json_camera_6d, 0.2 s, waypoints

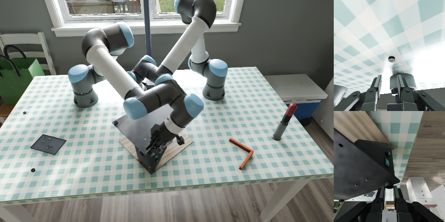R -66 155 877, -58 64 50, 10 67 -74, 17. L -120 -82 1291, 24 25 94, -91 -28 31, 32. Camera 1638, 1 -74 -67
{"right": {"position": [-0.066, 0.155, 0.877], "rotation": [0.810, 0.378, 0.448, 0.098, 0.666, -0.740], "gripper": 0.017}, "left": {"position": [-0.120, -0.082, 1.291], "rotation": [-0.342, 0.926, -0.161, -0.909, -0.282, 0.308], "gripper": 0.032}}

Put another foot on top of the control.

{"right": {"position": [-0.066, 0.156, 0.878], "rotation": [0.812, 0.377, 0.446, 0.099, 0.665, -0.741], "gripper": 0.009}, "left": {"position": [-0.121, -0.082, 1.291], "rotation": [-0.343, 0.926, -0.161, -0.908, -0.283, 0.308], "gripper": 0.032}}
